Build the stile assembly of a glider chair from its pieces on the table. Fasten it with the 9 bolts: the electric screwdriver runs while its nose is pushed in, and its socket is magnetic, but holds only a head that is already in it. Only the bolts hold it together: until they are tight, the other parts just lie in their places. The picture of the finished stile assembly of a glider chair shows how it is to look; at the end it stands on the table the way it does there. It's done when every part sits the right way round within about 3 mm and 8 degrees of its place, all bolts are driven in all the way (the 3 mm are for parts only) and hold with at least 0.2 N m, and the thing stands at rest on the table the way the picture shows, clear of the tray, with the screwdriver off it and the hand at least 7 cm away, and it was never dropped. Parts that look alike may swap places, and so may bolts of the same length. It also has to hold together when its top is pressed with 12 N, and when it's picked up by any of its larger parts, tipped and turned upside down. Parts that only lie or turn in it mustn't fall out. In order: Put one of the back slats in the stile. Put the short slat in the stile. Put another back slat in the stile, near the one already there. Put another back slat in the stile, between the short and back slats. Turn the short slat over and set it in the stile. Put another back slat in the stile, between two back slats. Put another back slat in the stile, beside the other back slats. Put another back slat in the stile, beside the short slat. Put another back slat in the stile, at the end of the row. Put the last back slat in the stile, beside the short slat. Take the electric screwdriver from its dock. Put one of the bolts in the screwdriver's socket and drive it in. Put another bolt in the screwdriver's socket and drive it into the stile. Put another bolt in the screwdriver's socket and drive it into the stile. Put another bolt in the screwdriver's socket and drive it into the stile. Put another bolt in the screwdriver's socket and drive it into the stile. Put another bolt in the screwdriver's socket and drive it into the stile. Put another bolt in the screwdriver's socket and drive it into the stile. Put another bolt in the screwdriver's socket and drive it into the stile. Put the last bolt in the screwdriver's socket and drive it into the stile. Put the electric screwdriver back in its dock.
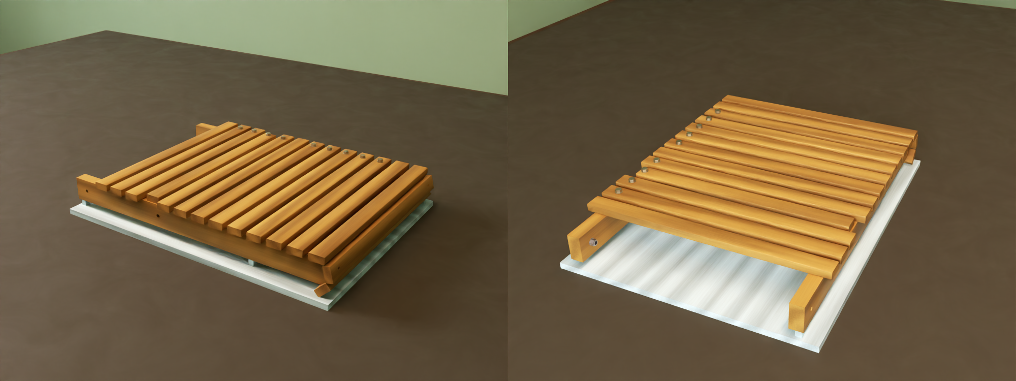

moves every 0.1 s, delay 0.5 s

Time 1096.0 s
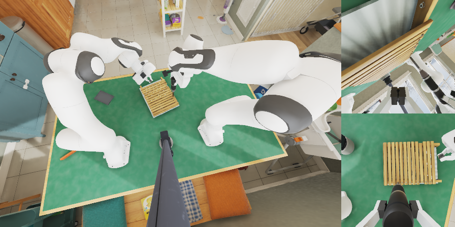C569 R503658368464592483457500590036e578560284 L464694397567549445573446542002e406592338

R500471541500490500500 L534495510481495501500
R500471546500488500500 L535494509481496500500
R500472548500488500500 L534494509482496500500
R500473546500489500500 L530494508484496501500
R500476542499490501500 L526495506486497501500
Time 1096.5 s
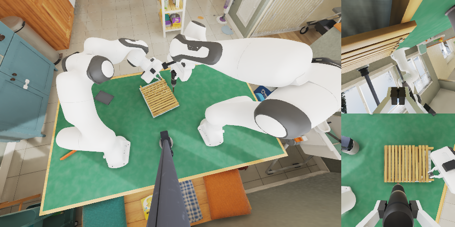C569 R504643374465592481452499588036e577560285 L483691402574531440568466565002e410604344

R501484534500492501500 L519498505489498500500
R501499523500494501500 L513499504493498499500
R499510512500497500500 L507498502496499499500
R499513505500499500500
R499509501 L501501500500499500500
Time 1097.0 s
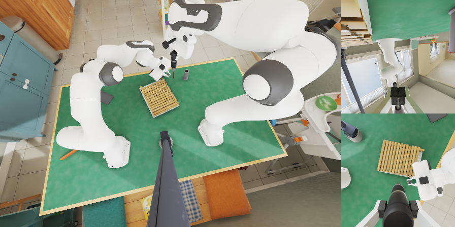C569 R504629398470592474434500575036e572557308 L500687406577513438563492577002e415617349

hold
L500499500
hold
hold
hold
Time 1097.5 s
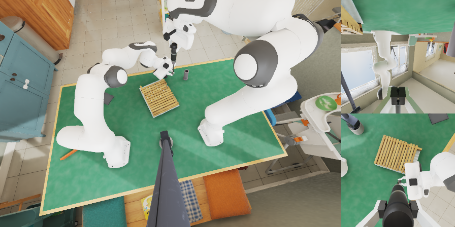C569 R504630406472592472429500570036e570557316 L505687407578507438562499578002e417621349

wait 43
R499500502
R498500503
R498500503
hold
L500501500
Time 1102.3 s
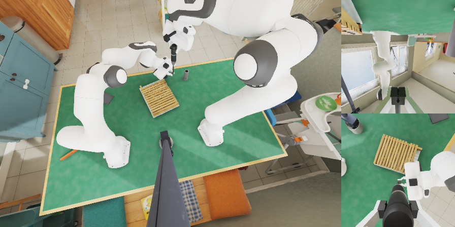C569 R504631406472592472429500570036e570557315 L505687408579507439562499579002e417621349

hold
hold
hold
hold
hold
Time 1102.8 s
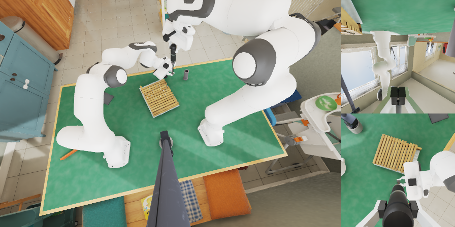C569 R503631407472592472429500570036e569557317 L505687408579507439562499579002e417621349

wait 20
R502499498
R504499496
R503498497 L500499500
hold
hold
hold
hold
hold
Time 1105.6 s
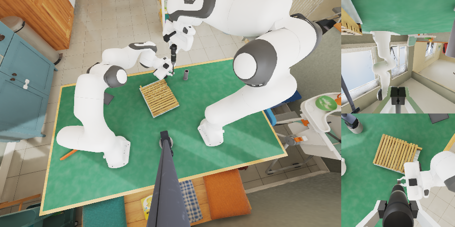C569 R504631406471592472429499570036e570557315 L505687408579507439562499579002e416621349

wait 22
R501501500
R501504500
R501504500
R500503500
R500502500
R500503500
R500503500
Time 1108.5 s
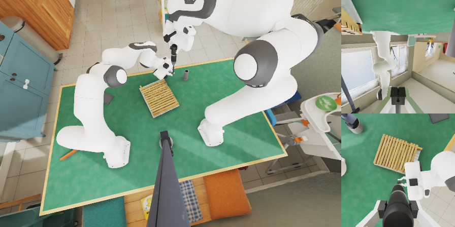C569 R504632406472592472429499570036e570557315 L505687408579507439562499579002e417621349

R500503501
R501503500 L500498501
R501504500
R501504500
R500505500
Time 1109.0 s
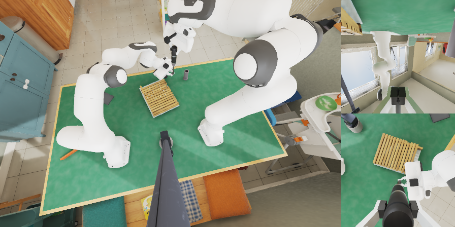C569 R504634406471592472429499570036e570557316 L505687407579507439562499579002e417621349

hold
hold
hold
hold
R501501499500502499500
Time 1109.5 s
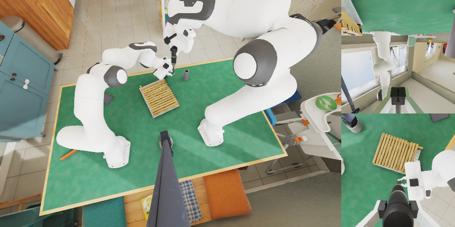C569 R504635407471591472429499570036e570557316 L505687408579507439562499579002e417621349

R500499500500505499500
R500499500500507499500
R500499500500508499500
R500499499500511500500
R500500500500514500500
R500500500500515499500
R500500500500515499500 L500499500500500500496
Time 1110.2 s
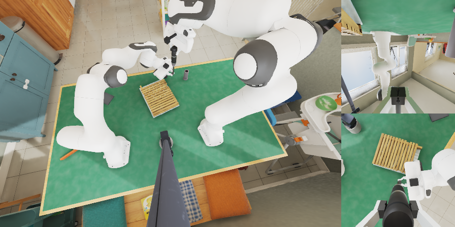C569 R504634407470591473432500574036e570557315 L505687408579507439562499579002e417621349

R500500500500513499500
R500500500500510500500
R500500500500507500500
R500498500501505500500 L500501499
R500499500500500500500 L500500500
